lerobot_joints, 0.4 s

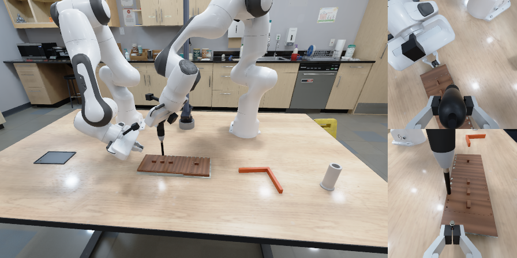R joints -23 18 33 153 82 47 17, 378 -166 73, -11 83 -55, 99 11 -3, 2. L joints 46 4 5 138 55 36 -109, 357 -66 200, -22 -49 -85, -91 42 0, 33. Camera 1050 144 532, -88 -8 -46, -9 100 -1
{"right_j1.pos": -22.5, "right_j2.pos": 18.2, "right_j3.pos": 33.4, "right_j4.pos": 153.4, "right_j5.pos": 81.6, "right_j6.pos": 47.3, "right_j7.pos": 17.0, "right_grip.pos": 2, "left_j1.pos": 46.1, "left_j2.pos": 4.2, "left_j3.pos": 4.5, "left_j4.pos": 138.0, "left_j5.pos": 54.8, "left_j6.pos": 35.5, "left_j7.pos": -109.4, "left_grip.pos": 41}

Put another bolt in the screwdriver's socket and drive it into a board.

{"right_j1.pos": -20.6, "right_j2.pos": 24.2, "right_j3.pos": 35.0, "right_j4.pos": 152.1, "right_j5.pos": 91.0, "right_j6.pos": 45.7, "right_j7.pos": 8.5, "right_grip.pos": 0, "left_j1.pos": 46.1, "left_j2.pos": 4.7, "left_j3.pos": 4.6, "left_j4.pos": 137.9, "left_j5.pos": 55.1, "left_j6.pos": 35.4, "left_j7.pos": -109.9, "left_grip.pos": 2}
